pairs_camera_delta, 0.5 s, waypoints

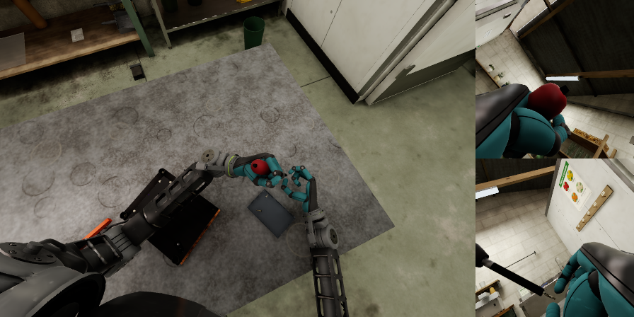R 154 51 644, -79 -53 32, 50 -85 -17, 7, tips 18 32 107, 18 63 108, 6 44 74, -10 40 66. L 96 72 451, 53 70 -48, -67 69 27, 0, tips 35 -65 103, 20 -38 67, 6 -37 67, -10 -34 61. Base. Camera 737, 0 -36 -93

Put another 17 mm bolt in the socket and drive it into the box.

R: position x=+11 y=+8 z=-5 grip=+1 thumb thumb_x=+0 thumb_y=+0 thumb_z=+0 index index_x=+0 index_y=+0 index_z=+0 middle middle_x=+0 middle_y=+0 middle_z=+0 ring ring_x=+0 ring_y=+0 ring_z=+0 | L: position x=-8 y=-3 z=-12 rotation rx=+0.4 ry=-0.1 rz=+0.0 thumb thumb_x=-1 thumb_y=-1 thumb_z=-1 index index_x=+1 index_y=-8 index_z=-10 middle middle_x=+0 middle_y=-7 middle_z=-9 ring ring_x=-1 ring_y=-8 ring_z=-6 | base forward=+0 left=+0 turn_left=+0.0
